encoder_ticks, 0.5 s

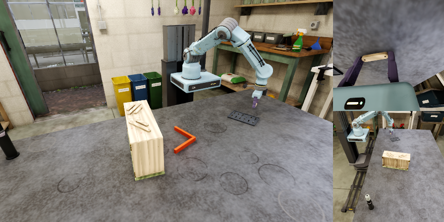R joints 3 56 36 98 -60 48 15, 567 183 21, 0 0 -100, -50 87 0, 60. Torso joints 489. Base. Camera 1273 -738 521, -81 34 -48, 40 92 -2
2087,2690,2453,3167,1368,2594,2214,60,489,0,0,2048

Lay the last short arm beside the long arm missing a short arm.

2112,2640,2494,3170,1387,2655,2170,58,489,0,0,2048
